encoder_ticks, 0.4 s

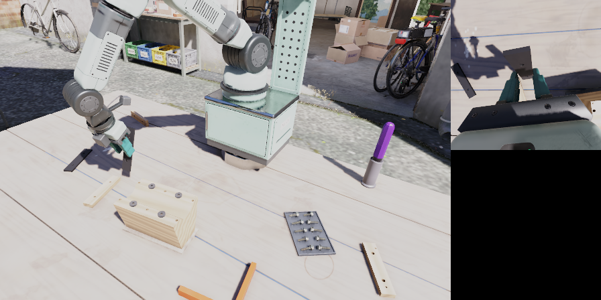R joints 16 49 -9 101 -8 52 -25, 361 -233 126, -42 -6 -90, -14 99 0, 30. Camera 817 419 596, -72 -45 -53, -55 84 2
2232,2611,1950,3201,1954,2636,1767,30

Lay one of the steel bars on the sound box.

2273,2429,2061,3399,2053,2349,1731,20
